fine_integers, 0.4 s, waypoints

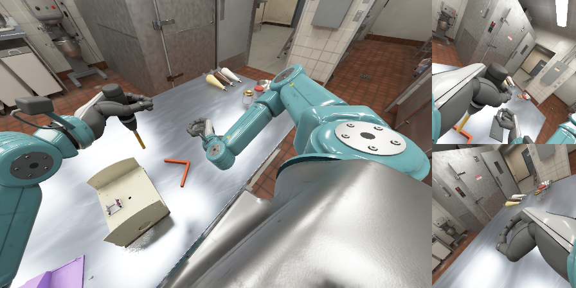R 488 -312 228, 93 24 -28, 24 -97 -3, 0, tips 19 40 106, 20 53 107, 7 45 64. L 451 -174 414, -30 -92 -23, -95 32 -4, 0, tips 15 -43 123, 21 -48 125, 5 -40 122. Base. Head -48 48. Camera 117 -58 613, 45 -49 -75, -74 -67 0
48798,-31161,22789,-23769,-2681,-17704,0,1891,4036,10621,1969,5288,10746,653,4452,6432,45099,-17401,41375,10908,-15621,9030,0,1519,-4317,12269,2129,-4799,12450,477,-4044,12211,0,0,0,-8348,8459

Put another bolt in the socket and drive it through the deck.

53447,-22656,22931,-18213,-5732,-19084,0,1934,4318,10479,1954,5101,10619,650,4429,6501,50198,-23829,43498,10807,-15789,8935,90,2710,-7412,10570,1696,-1439,10070,600,-3313,11649,-2,56,2,-8344,8459
